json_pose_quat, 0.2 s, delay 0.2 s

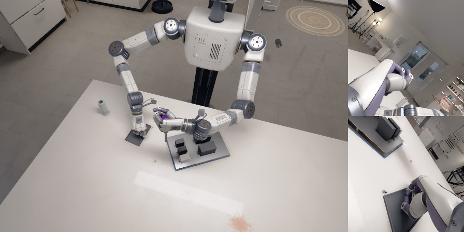R 555 -252 758, 10 -5 -99, 83 56 5, 0, tips 18 40 105, 19 53 106, 6 45 63, -10 42 57, -22 42 51. L 588 -138 1095, -49 -87 4, -86 47 -20, 0, tips 37 -65 102, 20 -36 71, 6 -34 71, -9 -29 69, -21 -28 68. Base. Camera 1045 81 1784, -54 -16 -83, -30 95 2
{"right": {"position": [0.555, -0.252, 0.758], "rotation": [0.057, 0.468, 0.882, 0.001], "gripper": 0.000, "thumb": [0.018, 0.040, 0.105], "index": [0.019, 0.053, 0.106], "middle": [0.006, 0.045, 0.063], "ring": [-0.010, 0.042, 0.057], "little": [-0.022, 0.042, 0.051]}, "left": {"position": [0.588, -0.138, 1.095], "rotation": [0.581, 0.287, -0.630, 0.427], "gripper": 0.000, "thumb": [0.037, -0.065, 0.102], "index": [0.020, -0.036, 0.071], "middle": [0.006, -0.034, 0.071], "ring": [-0.009, -0.029, 0.069], "little": [-0.021, -0.028, 0.068]}, "base": [0.000, 0.000, 0.000]}

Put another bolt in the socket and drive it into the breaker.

{"right": {"position": [0.555, -0.251, 0.759], "rotation": [0.057, 0.468, 0.882, 0.000], "thumb": [0.019, 0.044, 0.103], "index": [0.020, 0.049, 0.104], "ring": [-0.010, 0.044, 0.056], "little": [-0.021, 0.042, 0.051]}, "left": {"rotation": [0.579, 0.288, -0.632, 0.426], "thumb": [0.034, -0.070, 0.100], "index": [0.021, -0.043, 0.055], "middle": [0.005, -0.042, 0.055], "ring": [-0.010, -0.042, 0.049], "little": [-0.022, -0.040, 0.045]}}
